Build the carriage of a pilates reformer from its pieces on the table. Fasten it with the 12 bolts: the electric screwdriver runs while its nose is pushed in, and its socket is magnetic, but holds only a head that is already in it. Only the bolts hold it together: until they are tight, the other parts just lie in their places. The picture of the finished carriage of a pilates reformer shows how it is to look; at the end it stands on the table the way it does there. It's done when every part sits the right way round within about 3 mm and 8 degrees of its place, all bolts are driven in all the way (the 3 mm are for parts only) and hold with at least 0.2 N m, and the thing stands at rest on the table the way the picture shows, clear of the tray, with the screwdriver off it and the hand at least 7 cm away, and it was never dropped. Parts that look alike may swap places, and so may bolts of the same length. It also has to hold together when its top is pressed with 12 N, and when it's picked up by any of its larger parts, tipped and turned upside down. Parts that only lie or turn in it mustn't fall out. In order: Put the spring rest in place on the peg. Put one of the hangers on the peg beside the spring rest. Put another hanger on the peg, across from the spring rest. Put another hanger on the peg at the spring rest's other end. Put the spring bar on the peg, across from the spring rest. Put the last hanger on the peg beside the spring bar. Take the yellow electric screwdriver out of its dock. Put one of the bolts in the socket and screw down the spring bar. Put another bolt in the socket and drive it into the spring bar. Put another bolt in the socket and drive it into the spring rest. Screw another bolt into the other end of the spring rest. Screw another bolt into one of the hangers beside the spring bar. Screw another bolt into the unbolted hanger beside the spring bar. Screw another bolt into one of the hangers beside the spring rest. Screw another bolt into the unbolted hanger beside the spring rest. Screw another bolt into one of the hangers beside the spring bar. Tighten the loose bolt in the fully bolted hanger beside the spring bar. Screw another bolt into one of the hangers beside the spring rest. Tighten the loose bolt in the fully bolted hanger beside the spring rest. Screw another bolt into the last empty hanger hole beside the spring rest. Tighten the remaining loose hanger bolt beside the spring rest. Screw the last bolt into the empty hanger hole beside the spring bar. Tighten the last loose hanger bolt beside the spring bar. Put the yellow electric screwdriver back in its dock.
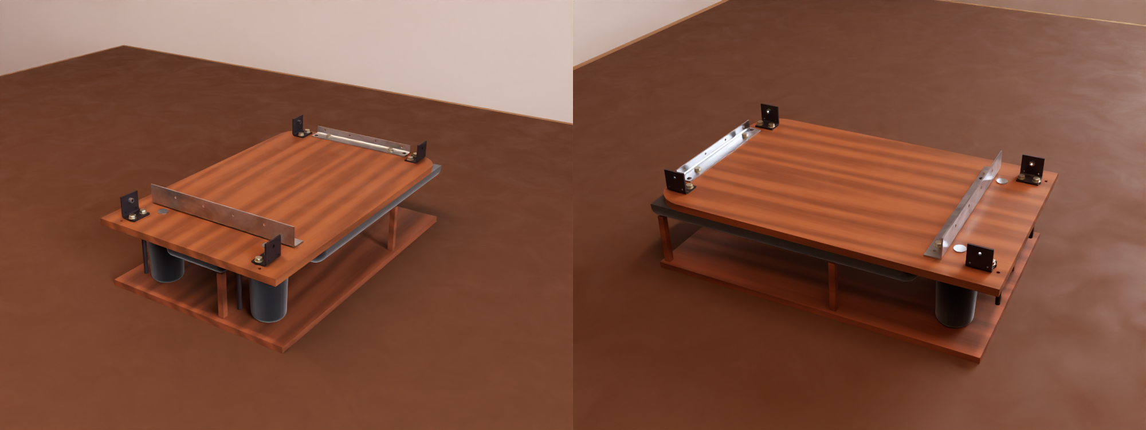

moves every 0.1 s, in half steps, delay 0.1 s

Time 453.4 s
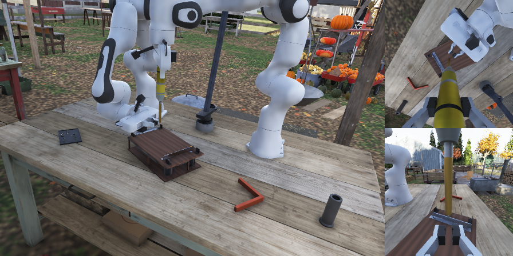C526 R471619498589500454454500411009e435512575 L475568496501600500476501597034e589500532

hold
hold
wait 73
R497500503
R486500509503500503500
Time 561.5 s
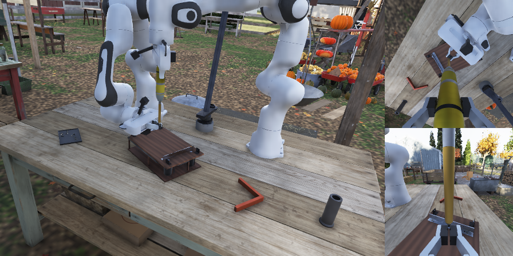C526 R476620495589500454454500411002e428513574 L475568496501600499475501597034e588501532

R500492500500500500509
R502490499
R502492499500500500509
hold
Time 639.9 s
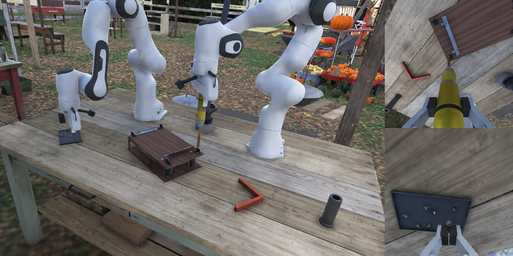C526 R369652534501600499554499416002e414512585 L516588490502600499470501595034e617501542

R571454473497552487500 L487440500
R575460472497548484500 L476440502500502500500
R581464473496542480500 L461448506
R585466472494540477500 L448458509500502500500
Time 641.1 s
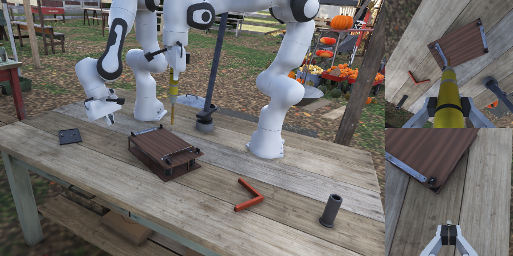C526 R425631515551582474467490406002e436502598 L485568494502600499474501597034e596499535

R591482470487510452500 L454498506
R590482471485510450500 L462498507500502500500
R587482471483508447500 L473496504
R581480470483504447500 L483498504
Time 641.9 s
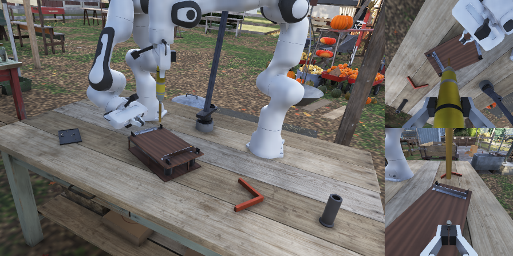C526 R458624504586527457455499411002e431506587 L475567496502600499475501597034e588501532

R545494479481502464500
R542496479483500470500e465536454
R539500479491500482500
R538502480
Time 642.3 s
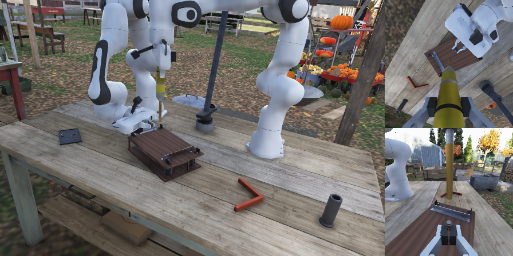C526 R468622499589501455455499411002e425513576 L475567496502600499475501597034e588501532

R535502482 L500498500
R527502486
R514500491
hold
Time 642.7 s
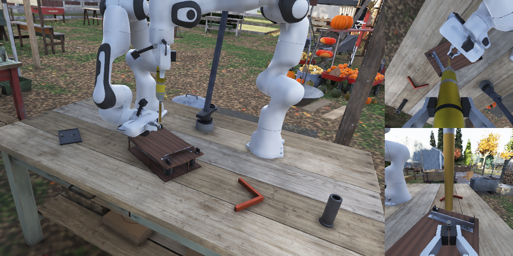C526 R475622496589500455455499411002e425515573 L475567496502600499475501597034e588501532

hold
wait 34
R503498500500500500509
R507490497
R512482496500500500509
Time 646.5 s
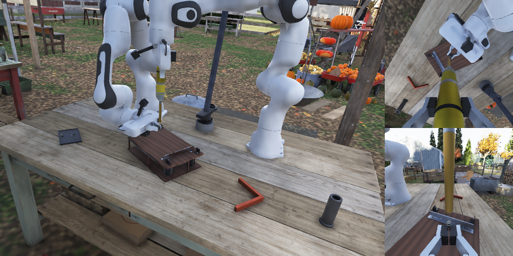C526 R475622496589500455455499411002e426515573 L475567496502600499475501597034e588501532

R509482495500500500509
R503488497500500500509
R499492498500500500509
R498494501
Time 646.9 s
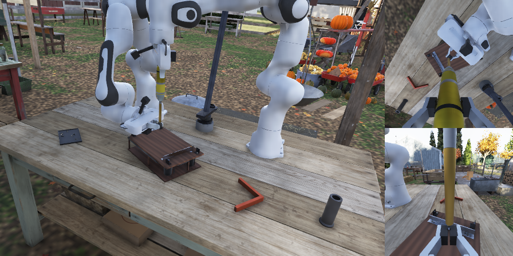C526 R477619495589500455455500411002e427513575 L475567496502600499475501597034e588501532

R498492501500500500509
R500492500500500500509
hold
hold
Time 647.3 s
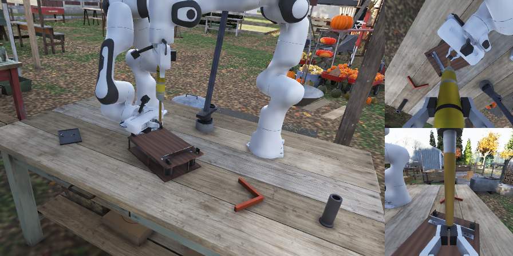C526 R476618495589500454454500411003e428513576 L475567496502600499475501597034e588501532

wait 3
R500498500499500498490
R498502501
R496506501
hold
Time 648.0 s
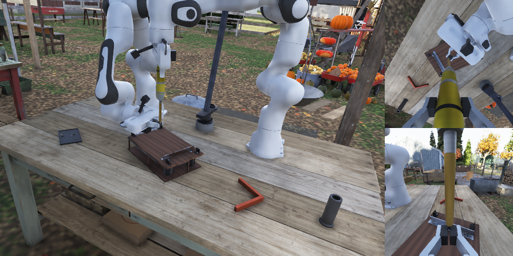C526 R476618495589500455455499411002e427513576 L475567496502600499475501597034e588501532

hold
R498498501
R498494501
R500492500
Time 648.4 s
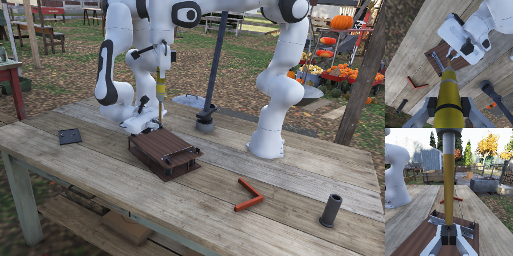C526 R476619495589499455455499411002e427513575 L475568496502600500475501597034e588501532

R502492499
R500490500
R500488500
hold
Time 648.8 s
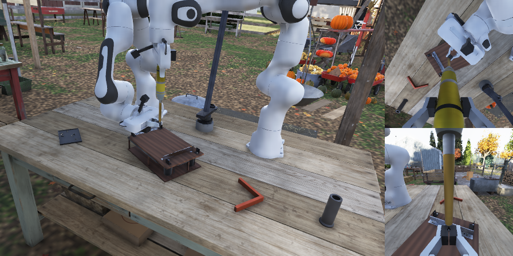C526 R476617495589500454454500411002e428512576 L475567496502600500475501597034e588501532

hold
hold
L500506500
R503500500
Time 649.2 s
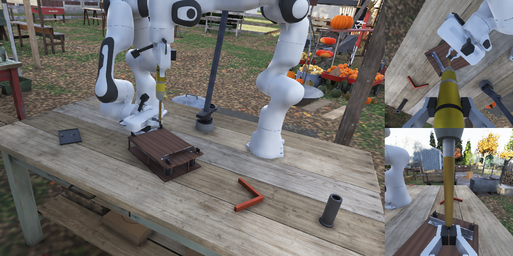C526 R476617495589500454454500411001e428512577 L475566496502600500475501597034e589501532

R503502500
hold
hold
hold
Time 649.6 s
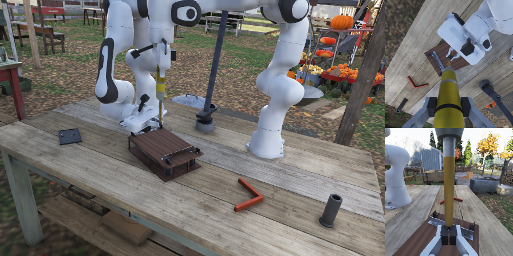C526 R476617495589500454454499411002e428512577 L475567496502600500475501597034e588501532

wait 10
R500500500
R500502500500500500515
R500502500500500500508
hold
hold
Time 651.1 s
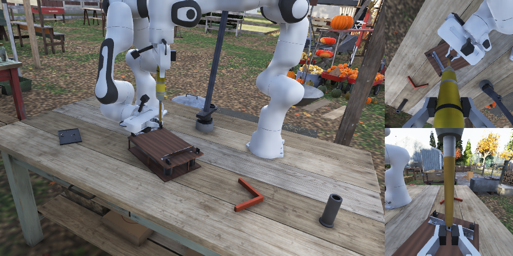C526 R476618495589500454454499411009e428512576 L475567496502600500475501597034e588501532

hold
R495500504
R486502509
R476504512
R470508517
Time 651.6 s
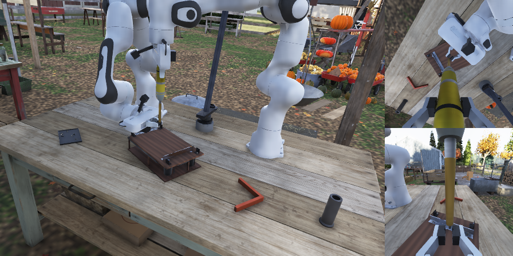C526 R475618496589500455455499411009e427512576 L475567496502600500475501597034e588501532

R476508514
R488506507
hold
hold
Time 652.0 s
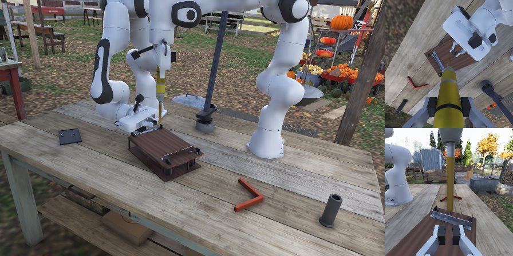C526 R470619499589500454454499411009e426512577 L475568496502600499475501597034e588501532

hold
hold
hold
hold
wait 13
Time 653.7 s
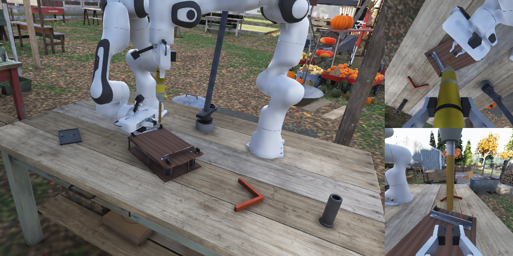C526 R470619498589500454454499411009e426513577 L475567496502600499475501597034e588501532

hold
hold
hold
hold
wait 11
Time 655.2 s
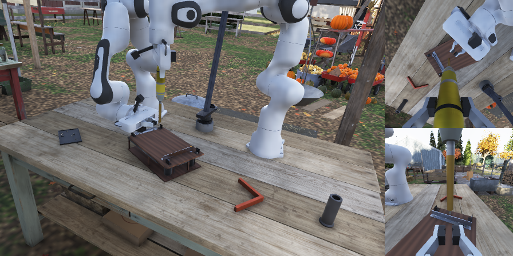C526 R470619498589500454454499411009e426513577 L475567496502600499475501597034e588501532

hold
hold
hold
hold
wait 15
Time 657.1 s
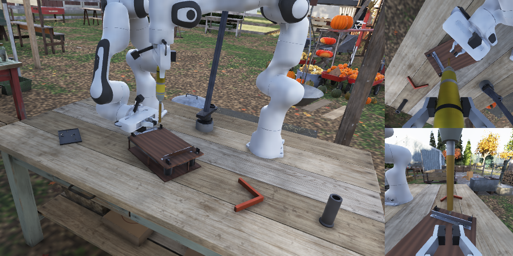C526 R470619498589500454454499411009e426513577 L475567496502600499475501597034e588501532

hold
hold
hold
hold
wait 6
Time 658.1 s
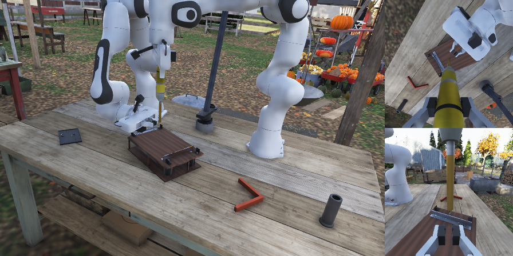C526 R470619498589500454454499411009e426513577 L475567496502600499475501597034e588501532

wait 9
R491500505503500503500
R476500512503500507500
R458502518508500522500
R445506524516498539500
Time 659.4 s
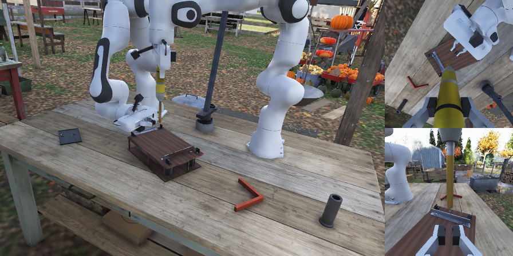C526 R468619500589502454454499411009e426511578 L475567496502600499475501597034e588501532

R435508527516496551500 L502498496
R426512529514496558500 L504498489
R421516530508492561500 L508500481
R420516529503486562500 L511502476
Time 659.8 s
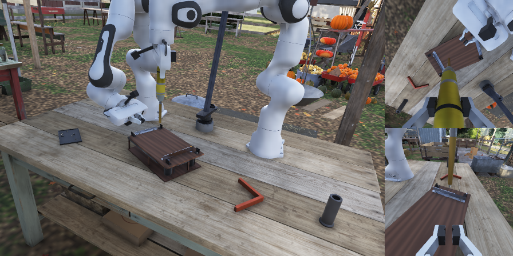C526 R455621505583536458457493410009e433504591 L476568495502600499475501597034e588501532

R420518529499480562500 L515502467
R420518526495474561500 L518502462
R423520526492468558500 L519508454
R425520528490462554500 L519514451
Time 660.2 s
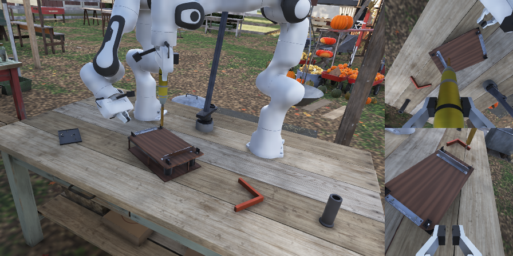C526 R438625511566568467476477406009e437502599 L479568488502600499475501597034e589500531

R429520527489456553500 L521518447
R429520524489452550500 L524520447
R431520523488446546500 L522524451
R434518523490442542500 L519530454
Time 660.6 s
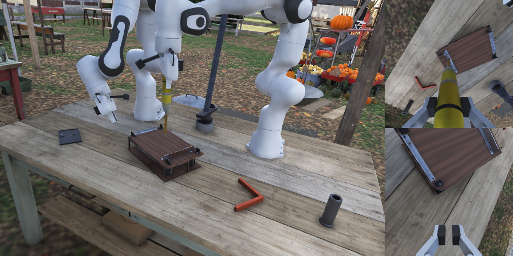C526 R422629516545586477517467407009e437501601 L483572478502600500475501597034e589501529

R439516523490438539500 L515538462
R441516522489434534500 L510546471
R440520521491430530500 L506548485
R440520521493430529500 L503546495
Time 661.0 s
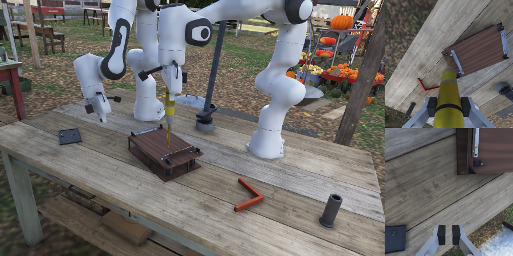C526 R407633522527596487569472433009e434502599 L487582469502600500475501597034e587501527

R444518517493428526500 L501538502
R447518517493426523500 L500532503
R451520516495424519500 L501524502
R454518516497422518500 L501514502
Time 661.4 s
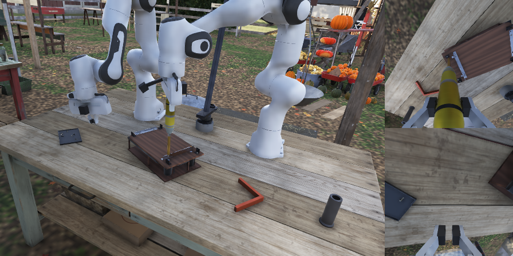C526 R397636525516598492595483475009e431503597 L487590469502600500475501597034e585502526

R455518518497422515500 L500506500
R454518516499422514500
R459522516499420511500
R460520514498418510500
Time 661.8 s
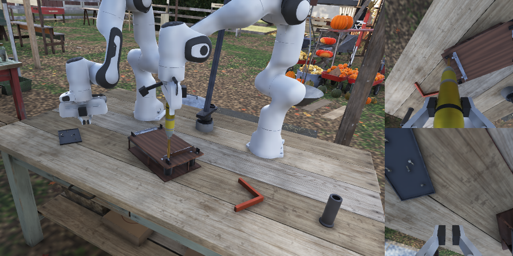C526 R387640528507600497594494533009e427504595 L487592469502600500475501597034e585502526

R463520515499418508500
R466520512499418508500
R470522511499418506500
R470522511501418504500
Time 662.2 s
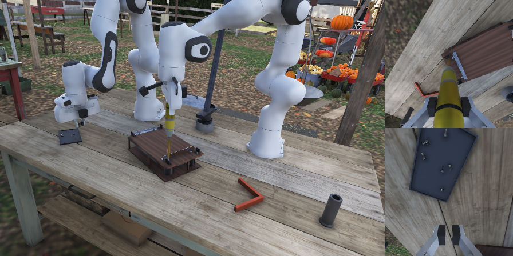C526 R378645531502600499551500586009e420507592 L487592469502600500475501597034e585502526

R473524509501416504500
R478526508500416503500
R485528504498422501500
R494532502500434500500
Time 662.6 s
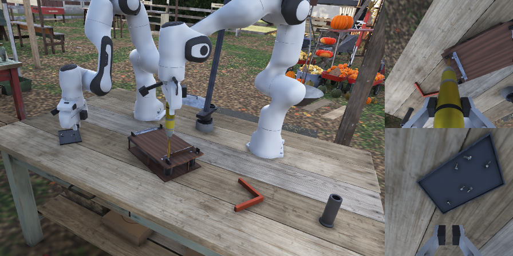C526 R373649533500600500498500600009e415509590 L487592469502600500475501597034e585502526

R497538500500458500500
R497538497
R499526498
R500510500
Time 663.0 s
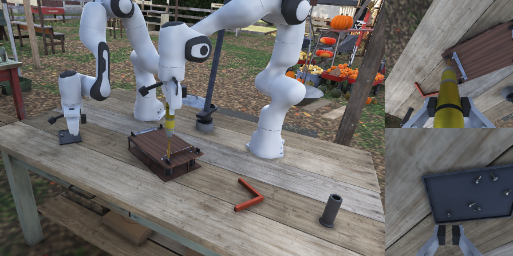C526 R372657533500600500465500594009e408514587 L487592469502600500475501597034e585502526

hold
R500500500500500500500
hold
hold
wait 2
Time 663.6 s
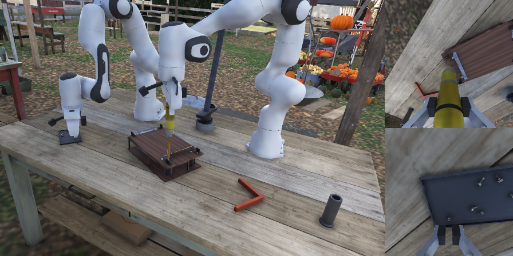C526 R372658533500600500466500594009e407515586 L487592469502600500475501597034e585502526

hold
hold
hold
hold
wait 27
